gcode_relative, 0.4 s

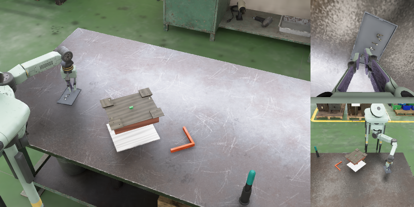R 824 127 47, 0 -1 -100, -48 88 -1, 12. Base. Camera -465 -984 1448, 66 29 -69, 39 -92 -1

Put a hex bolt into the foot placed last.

G91 G1 X-1.1 Y-0.1 Z-3.7 A0.0 B-0.1 C-4.4 S12.0
